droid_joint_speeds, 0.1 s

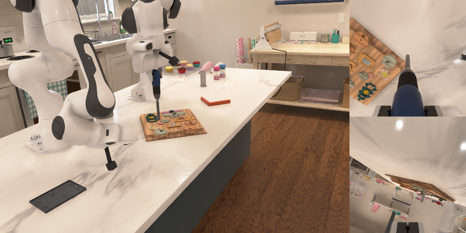R joints -14 18 -7 144 72 66 -4, 460 -366 90, 17 84 -51, -94 -2 -34, 2. L joints 19 35 43 84 -25 71 59, 490 -185 296, 0 0 -100, -10 -100 0, 35. Camera 1167 -1152 567, -49 80 -35, 86 51 -6

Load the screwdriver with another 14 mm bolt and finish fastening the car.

[0.02, 0.22, 0.23, -0.06, 0.45, 0.49, 0.54, 1.00, 0.11, 0.07, -0.05, -0.14, -0.04, 0.07, 0.07, 0.69]
